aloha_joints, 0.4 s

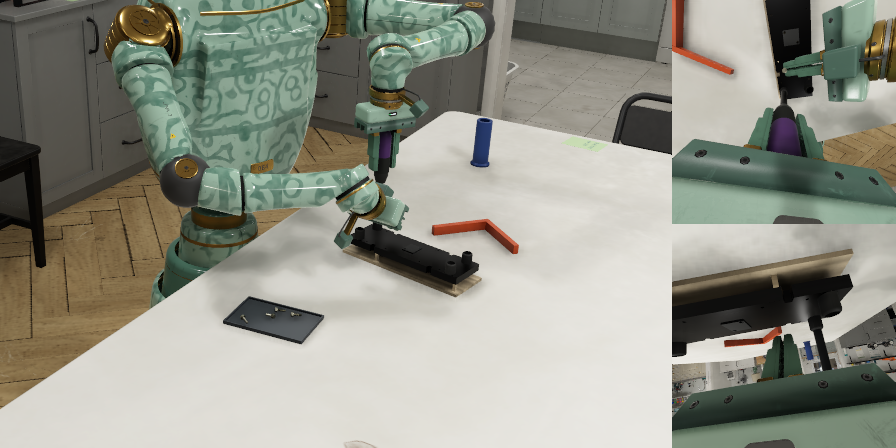R joints 61 16 -69 81 113 -69 140, 456 90 72, -21 76 -62, -97 -26 0, 3. L joints 102 33 -94 120 123 -105 108, 402 103 180, 0 0 -100, -21 -98 0, 31. Torso joints 280. Base. Camera 1615 -1150 851, -66 62 -42, 67 74 5
[1.773, 0.581, -1.640, 2.101, 2.141, -1.831, 1.888, 0.28, 1.058, 0.275, -1.203, 1.418, 1.974, -1.207, 2.438, 0.03, 0.280, 0.000, 0.000, 0.000]

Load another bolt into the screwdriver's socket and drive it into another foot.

[1.762, 0.582, -1.643, 2.099, 2.130, -1.827, 1.885, 0.00, 1.028, 0.247, -1.207, 1.366, 1.956, -1.186, 2.399, 0.00, 0.280, 0.000, 0.000, 0.000]
